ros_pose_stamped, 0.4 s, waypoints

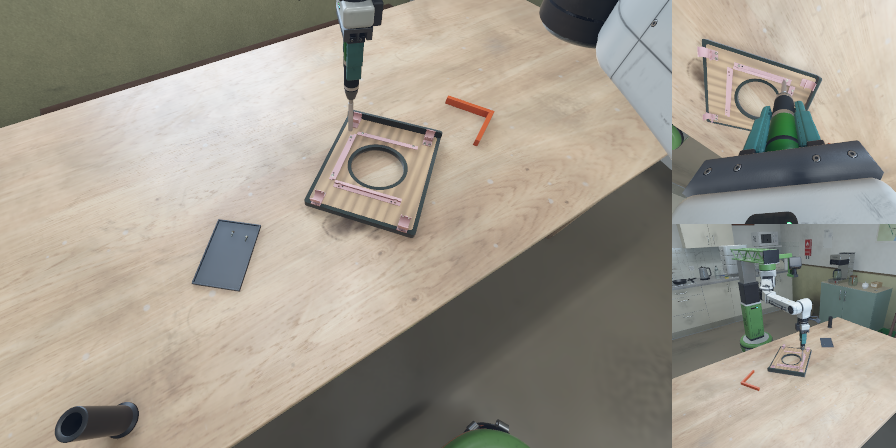R 966 -161 215, 0 -2 -100, 91 -41 1, 31. Base. Head -31 59. Camera 500 160 560, 44 -27 -86, -52 -85 0
pose: {position: {x: 0.9663, y: -0.1605, z: 0.2147}, orientation: {x: 0.838, y: 0.545, z: -0.004, w: 0.007}}
gripper: {position: 0.0308}
base: {forward: 0.0000, left: 0.0000, turn_left: 0.000}
head: {pan: -0.546, tilt: 1.033}

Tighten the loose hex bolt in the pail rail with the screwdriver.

pose: {position: {x: 0.9711, y: -0.1706, z: 0.2163}, orientation: {x: 0.838, y: 0.545, z: 0.005, w: -0.003}}
gripper: {position: 0.0001}
